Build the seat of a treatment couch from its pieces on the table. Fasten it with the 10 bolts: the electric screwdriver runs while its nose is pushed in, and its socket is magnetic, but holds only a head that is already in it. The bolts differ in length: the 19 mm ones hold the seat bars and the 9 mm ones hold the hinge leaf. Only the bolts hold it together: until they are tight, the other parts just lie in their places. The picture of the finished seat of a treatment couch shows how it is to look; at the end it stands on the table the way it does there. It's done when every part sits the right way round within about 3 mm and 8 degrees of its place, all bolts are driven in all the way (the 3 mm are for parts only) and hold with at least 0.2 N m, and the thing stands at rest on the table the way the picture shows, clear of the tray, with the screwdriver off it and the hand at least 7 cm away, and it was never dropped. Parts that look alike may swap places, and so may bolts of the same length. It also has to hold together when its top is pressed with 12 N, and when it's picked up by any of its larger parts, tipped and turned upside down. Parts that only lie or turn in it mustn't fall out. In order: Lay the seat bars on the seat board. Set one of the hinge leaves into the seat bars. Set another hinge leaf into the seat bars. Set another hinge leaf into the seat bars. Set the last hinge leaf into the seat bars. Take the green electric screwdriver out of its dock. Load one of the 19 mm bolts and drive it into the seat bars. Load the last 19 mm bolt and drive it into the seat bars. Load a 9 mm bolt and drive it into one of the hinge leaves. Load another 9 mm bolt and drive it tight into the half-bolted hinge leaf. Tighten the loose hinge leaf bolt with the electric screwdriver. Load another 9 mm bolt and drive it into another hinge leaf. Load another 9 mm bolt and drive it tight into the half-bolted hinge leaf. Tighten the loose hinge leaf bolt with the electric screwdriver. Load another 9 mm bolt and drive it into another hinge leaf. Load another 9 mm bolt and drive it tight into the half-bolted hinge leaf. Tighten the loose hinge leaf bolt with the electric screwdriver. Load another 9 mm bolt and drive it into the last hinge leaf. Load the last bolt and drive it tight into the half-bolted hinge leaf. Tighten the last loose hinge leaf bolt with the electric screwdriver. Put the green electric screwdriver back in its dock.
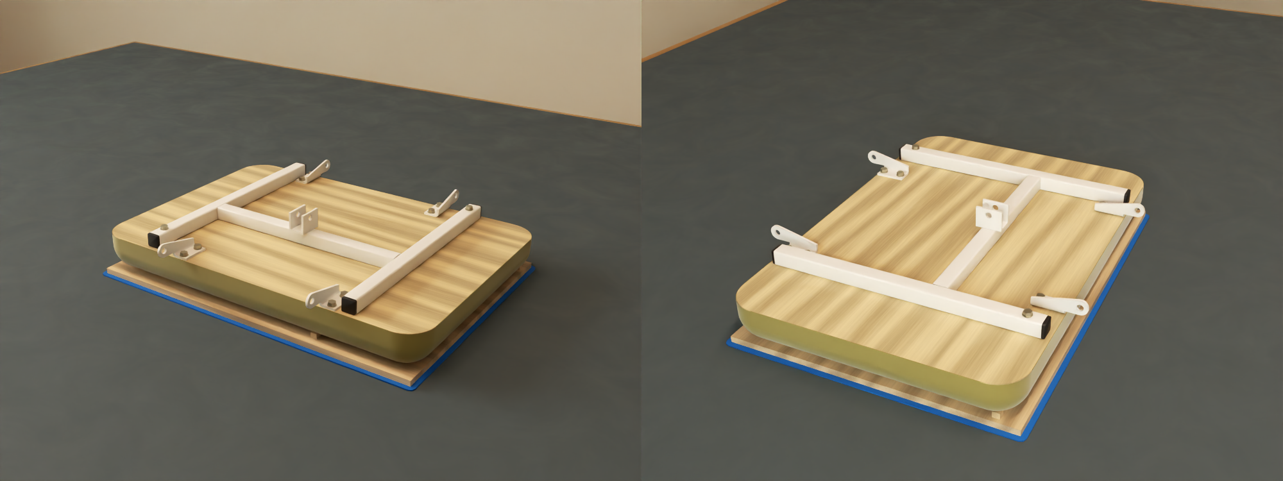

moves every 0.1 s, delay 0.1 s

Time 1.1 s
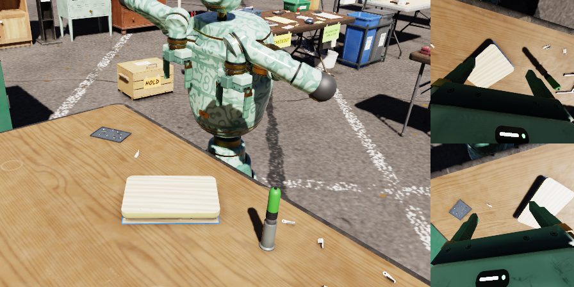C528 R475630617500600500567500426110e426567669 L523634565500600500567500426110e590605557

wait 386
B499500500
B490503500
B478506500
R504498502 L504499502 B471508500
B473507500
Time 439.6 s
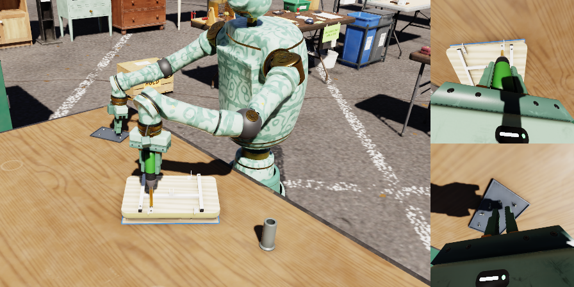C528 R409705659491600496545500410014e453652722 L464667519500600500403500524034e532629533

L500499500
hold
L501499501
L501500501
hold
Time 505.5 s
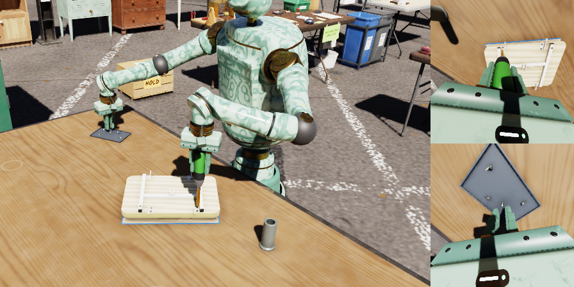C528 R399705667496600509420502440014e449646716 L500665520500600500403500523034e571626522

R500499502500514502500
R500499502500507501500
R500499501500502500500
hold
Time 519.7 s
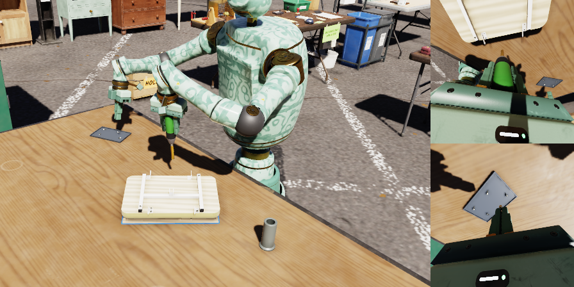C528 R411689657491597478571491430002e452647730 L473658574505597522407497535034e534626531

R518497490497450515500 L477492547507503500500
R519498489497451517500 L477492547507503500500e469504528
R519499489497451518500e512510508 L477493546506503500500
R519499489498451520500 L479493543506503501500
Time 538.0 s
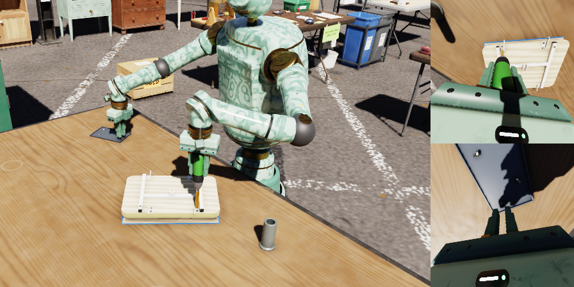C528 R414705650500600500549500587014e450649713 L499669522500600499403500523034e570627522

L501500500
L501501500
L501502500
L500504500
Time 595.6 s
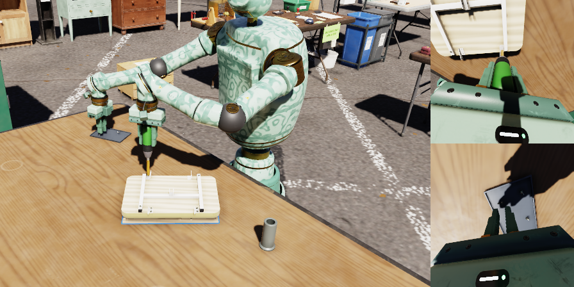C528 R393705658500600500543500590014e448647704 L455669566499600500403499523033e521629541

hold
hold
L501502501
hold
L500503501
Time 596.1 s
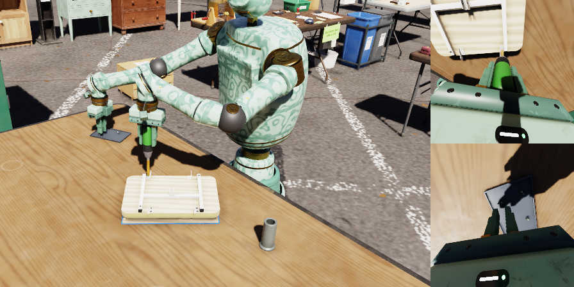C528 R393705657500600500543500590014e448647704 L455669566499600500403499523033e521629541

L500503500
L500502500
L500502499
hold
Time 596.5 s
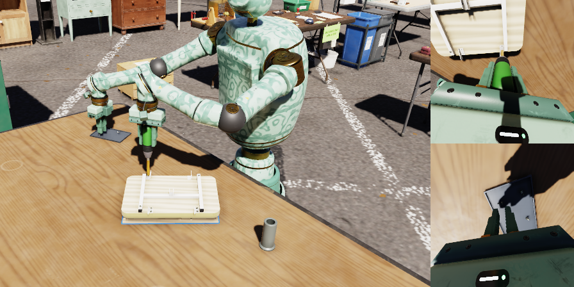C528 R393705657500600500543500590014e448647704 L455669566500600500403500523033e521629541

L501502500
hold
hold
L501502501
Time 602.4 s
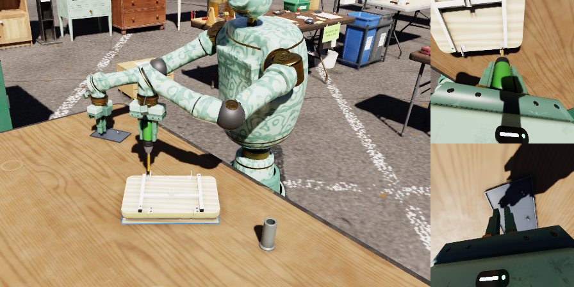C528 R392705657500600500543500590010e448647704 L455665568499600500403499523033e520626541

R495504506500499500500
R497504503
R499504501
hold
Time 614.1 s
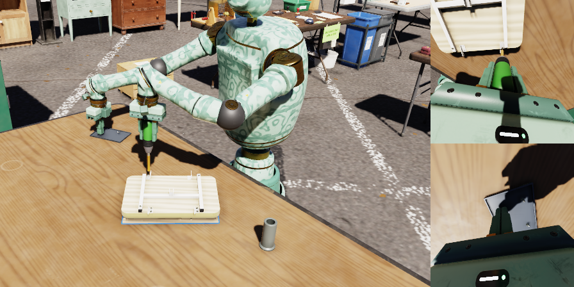C528 R390707659499600500541500591000e448647704 L455665568499600500403499523033e520626541

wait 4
R500499500
hold
hold
hold
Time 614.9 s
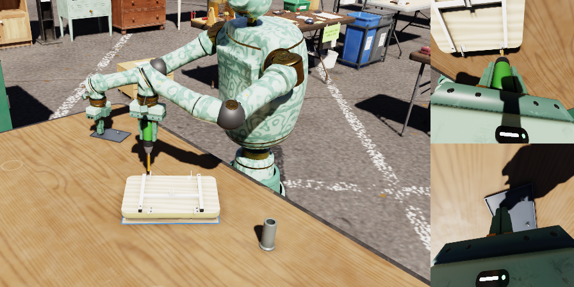C528 R390707659500600500542500591000e448646703 L455665568499600500403499523033e520626541

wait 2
R500499499
R499499498
R499500498499500500500
hold
R500500499
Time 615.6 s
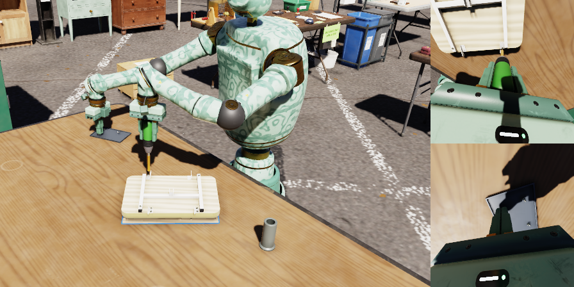C528 R390707658500600500541500591000e448646702 L455665568499600500403499523033e520626541

R500500500
hold
R501501501
hold
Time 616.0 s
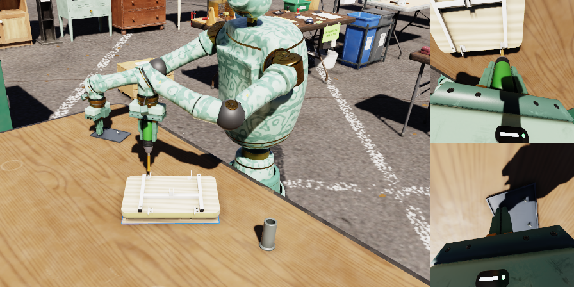C528 R390708658500600500542500591000e448646702 L455665568499600500403499523033e520626541

R501501500
R500499500
hold
hold
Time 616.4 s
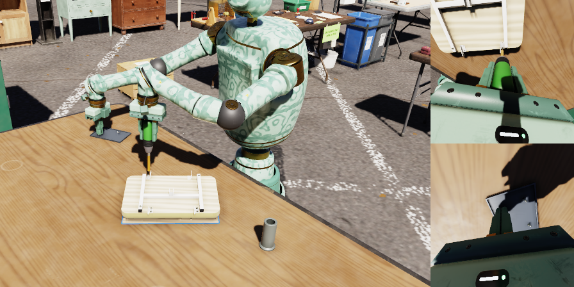C528 R390708658500600500542500591000e448646702 L455665568499600500403499523033e520626541

hold
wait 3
R501500500
hold
R501500501
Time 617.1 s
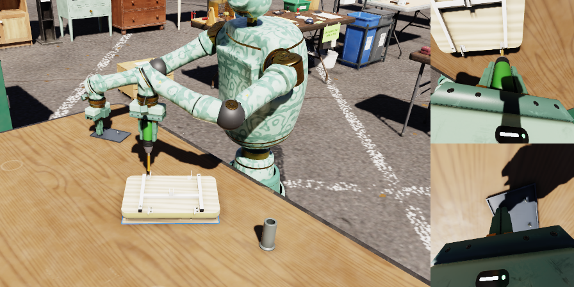C528 R390708658500600500542500591000e448646702 L455665568499600500403499523033e520626541

R502500502
R502500503
R502500503
R502500503
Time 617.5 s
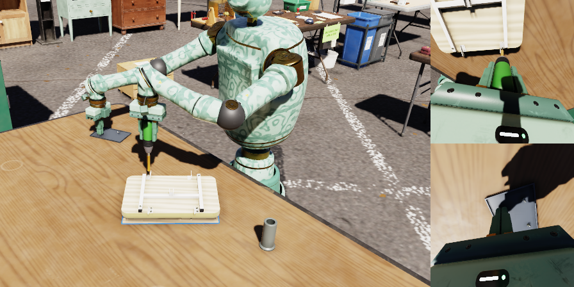C528 R390708659500600500541500591001e448646703 L455665568499600500403499523033e520626541

R502500504
R502500503
R502499502
hold
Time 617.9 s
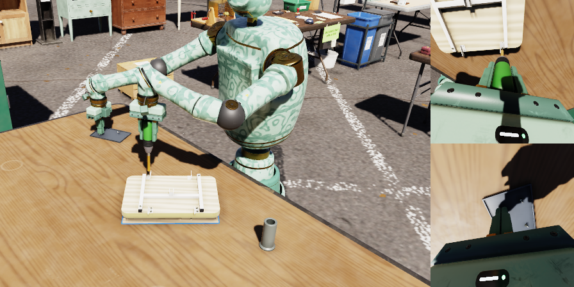C528 R391708660500600500542500591000e448647704 L455665568499600500403499523033e520626541

R500498501
R500497500
R501495500
R501493500
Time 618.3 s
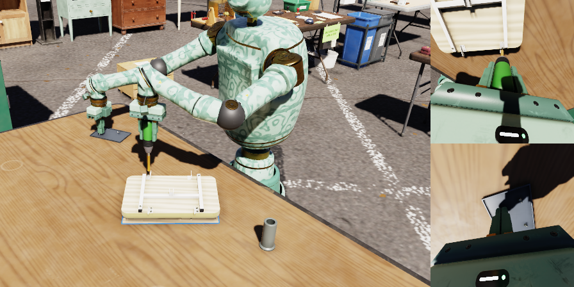C528 R391707660500600500542500591000e448647705 L455665568499600500403499523033e520626541

R501492501
hold
hold
hold
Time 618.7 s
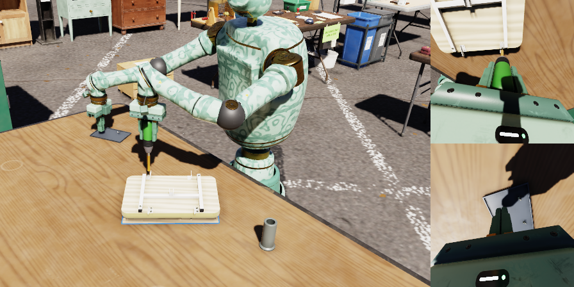C528 R391705660500600499542500591000e448646706 L455665568499600500403499523033e520626541

R500499500
hold
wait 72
R501501501
R501503502
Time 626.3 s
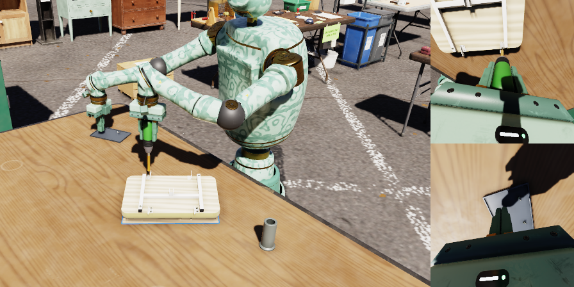C528 R391705660500600500542500591000e448646705 L455665568499600500403499523033e520626541

R501504502
R501504501
R501503501
hold
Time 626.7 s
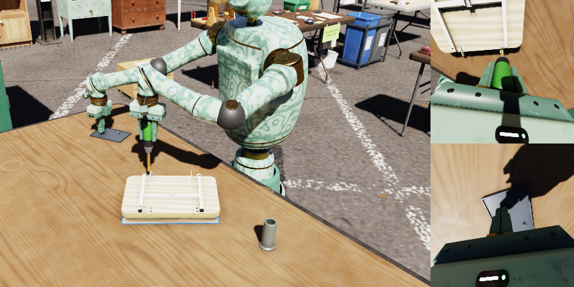C528 R391707661501600500542500591000e448647705 L455665568499600500403499523033e520626541

R500500500
R500500500
R501500500500500500509
hold
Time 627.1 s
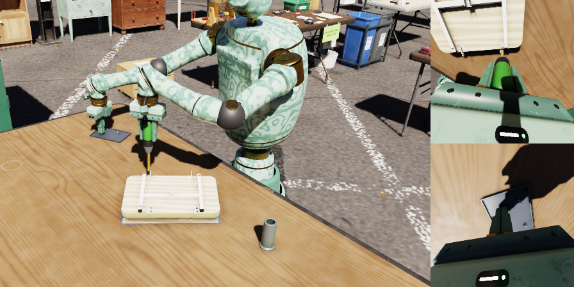C528 R391708661501600500542500591003e448647705 L455665568499600500403499523033e520626541

hold
R500499500
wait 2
R501497500500502500500
R501492500500505500500
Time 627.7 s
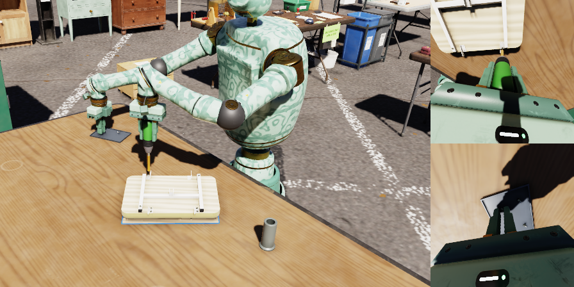C528 R391708661501600500542500591009e448647705 L455665568499600500403499523033e520626541

R500491500499513500505
R499494499498524501500
R499497498498534500500
R499498497498540500500
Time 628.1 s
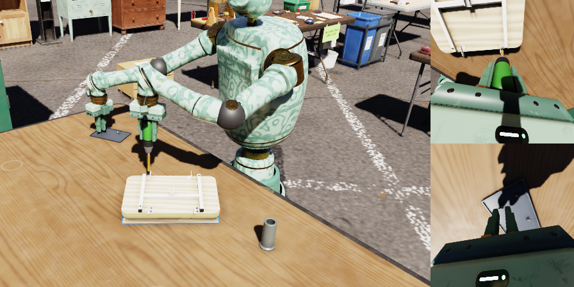C528 R391705660500600498563502578014e448647706 L455665568499600500403499523033e520626541

R499498497497544500500
R499499497497545499500
R498499498496544499500
R498499498496543499500
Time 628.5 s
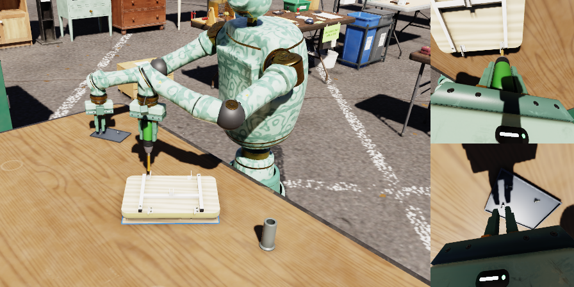C528 R390705659498600495597503525014e448647706 L455665568499600500403499523033e520626541

R499499498497540498500
R500500498497534498500
R500500498497526499500
R500500499498519499500
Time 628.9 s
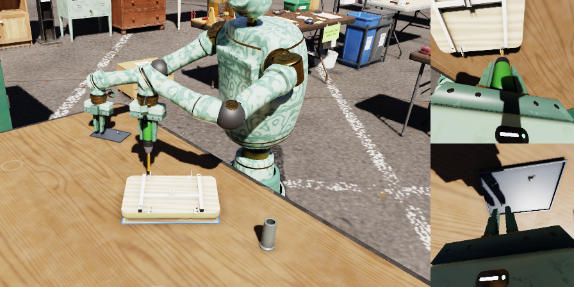C528 R390705658497600491596501472014e449648706 L455665568499600500403499523033e520626541

R500499500499512499500
R500499500
hold
hold
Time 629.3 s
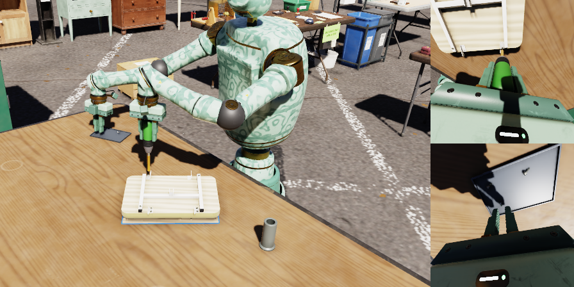C528 R390705658496599491591499458014e449649707 L455665568499600500403499523033e520626541

hold
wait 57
R501500500500500500496
R500502500
R500504500
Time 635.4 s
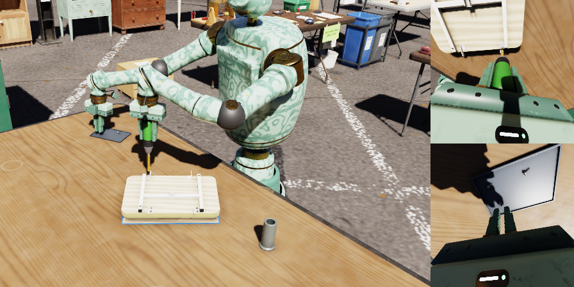C528 R390705658496599491591499459010e449649706 L455665568499600500403499523033e520626541

R500505500500500501500
R501505500
R501504500
R501503500
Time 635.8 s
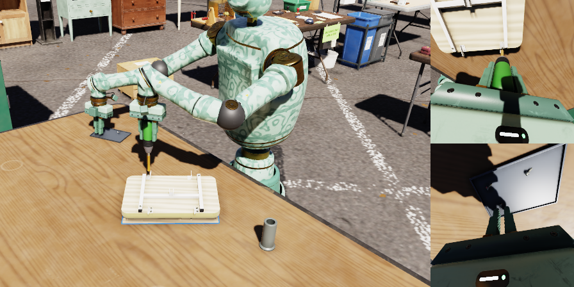C528 R389707658496599491591500459010e450649706 L455665568499600500403499523033e520626541

R501502501
R500502501
hold
hold
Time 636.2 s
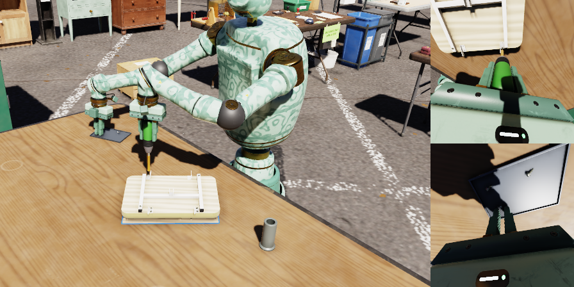C528 R389709658496599491591500459010e450650706 L455665568499600500403499523033e520626541

R501500500
R501501500
hold
R500501501
hold
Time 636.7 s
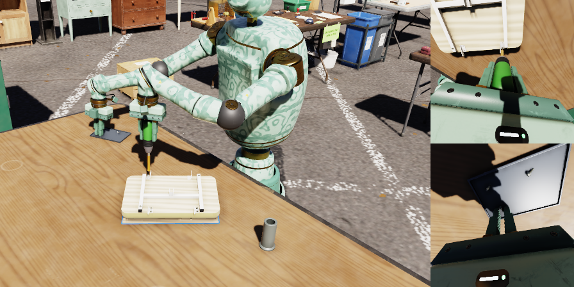C528 R389709658496599491591500459010e450650705 L455665568499600500403499523033e520626541

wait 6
R501501500
hold
R500499500
hold
hold
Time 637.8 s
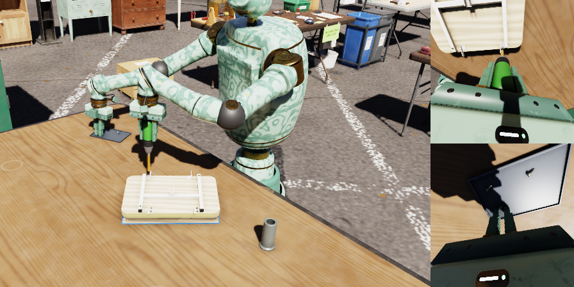C528 R389709658496599491591500459010e450650705 L455665568499600500403499523033e520626541

R501499500
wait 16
R501500501499500500497
hold
hold
R500499500500500500497
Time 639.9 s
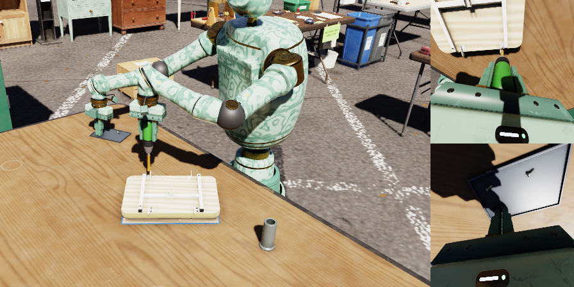C528 R389709658496599490591500459004e450650706 L455665568499600500403499523033e520626541

hold
hold
hold
hold
R501500500500500500509
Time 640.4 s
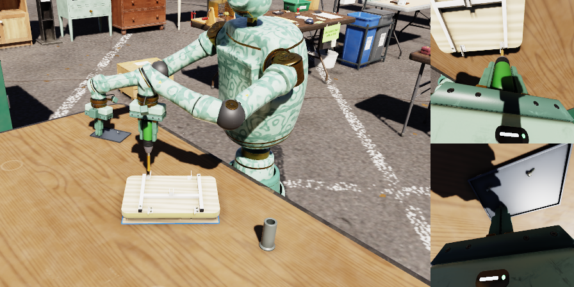C528 R389709658496599490591500459002e450650706 L455665568499600500403499523033e520626541

hold
hold
hold
hold
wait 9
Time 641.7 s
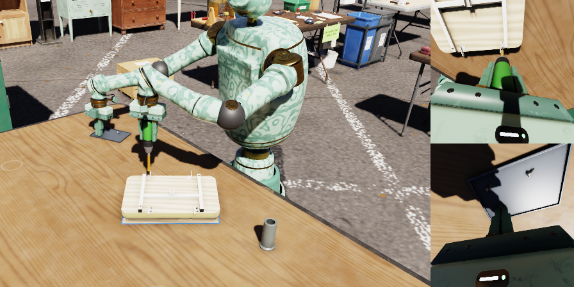C528 R389709658496599490591500459002e450650706 L455665568499600500403499523033e520626541

hold
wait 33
R501495500500500500490 L501497504501502500500
R502485500500498500500 L501495513503505499500
R505474498498488502500 L501491524507509499500
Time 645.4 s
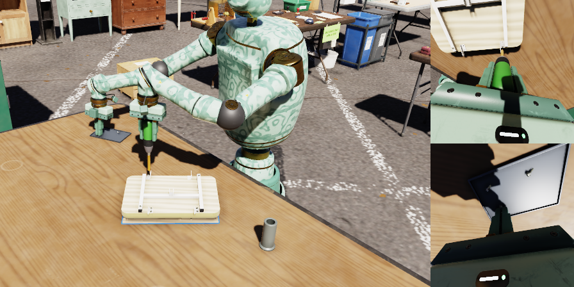C528 R390708658496599490591500459002e450650706 L455665569500600501403499525033e520626541

R511468494495471506500 L501487536510513499500
R516468491493457509500 L501485543512516499500
R520470489493450511500 L501484547513518500500
R523475487493449513500 L501484547514518500500
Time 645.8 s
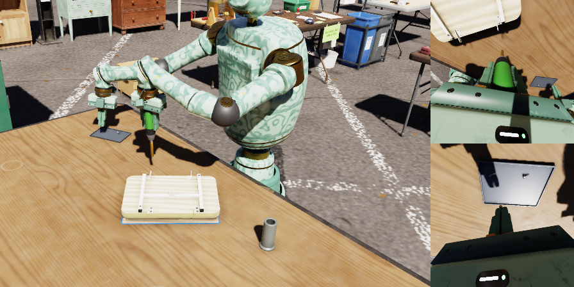C528 R394696655493598480600508502002e450650714 L455660585503599516410496544033e517625544

R527480486493449515500 L502485546514518501500
R530486487493450517500 L502488541513515502500e490511517
R534492487493450520500 L502496534510512502500
R536496486494451522500 L502504524507507501500
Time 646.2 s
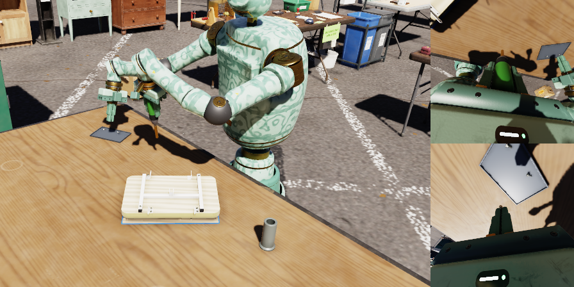C528 R405688649490593465569532565002e454652723 L455655603507594533423484562033e511627551

R537497485494453523500e520516516 L502508513
R537498486495453525500 L502508505501501500500
R536499486495455528500
R535499487495456530500 L500500501
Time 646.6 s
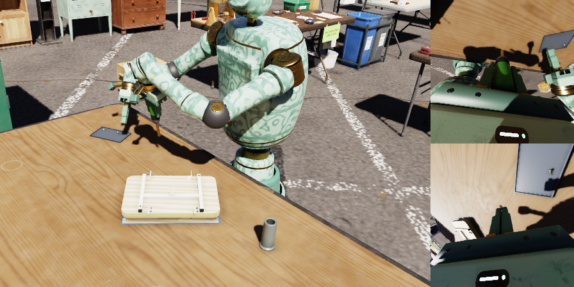C528 R420687643488586450498550587002e462658730 L456659608509593536426481565033e510632554

R535498487496457531500e521512513
R536497487497458533500
R537498486497460534500
R538500484497463534500
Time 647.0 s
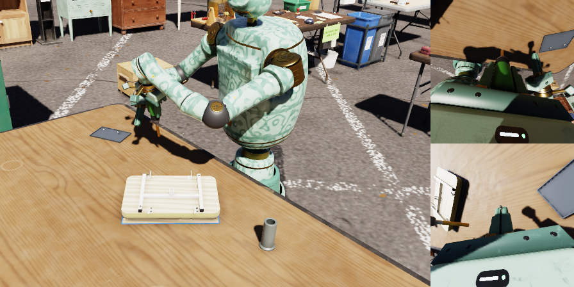C528 R435687638485577437430536561002e470663736 L456659608509593536426481565033e510632555

R539503479497467532500
R537507475498475526500e519517493
R531510474498487514500
R523511477499495505500
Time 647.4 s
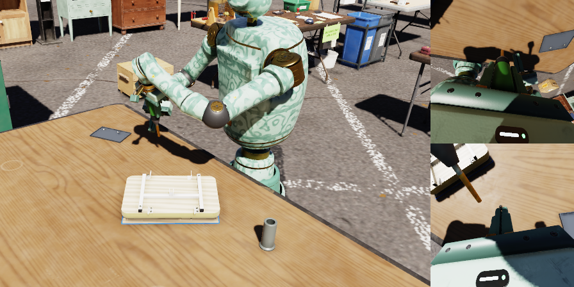C528 R451689629484568428403502524002e478667737 L456659608509593536426481565033e510632555

R515509483
R509505489
hold
hold
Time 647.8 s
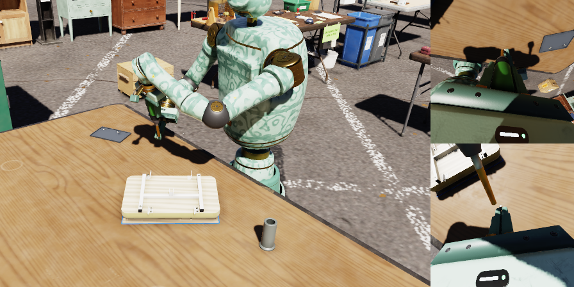C528 R457692622484567427402501522002e482673731 L456659608508593536426481565033e510632555

hold
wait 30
L499499501500501501500
L497499502500502501500
L496500502500502501500
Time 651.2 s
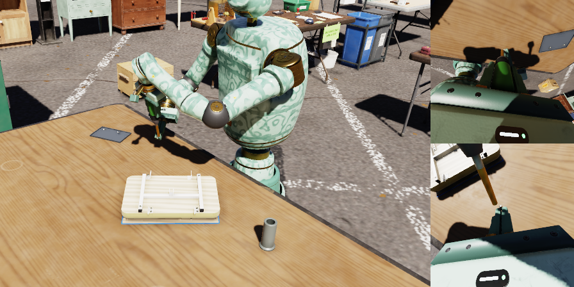C528 R456692622484567427402501522002e482673731 L455659608508593536427481566033e510632555

L495500502500502501500
L497500502501502501500
R501499500 L499500502
L500501501
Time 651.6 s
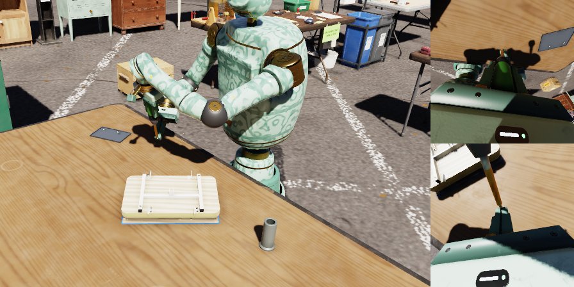C528 R456692622484567427402501522002e482673731 L453659609508593537429480567033e509632557

L500501501
hold
L501500501
hold
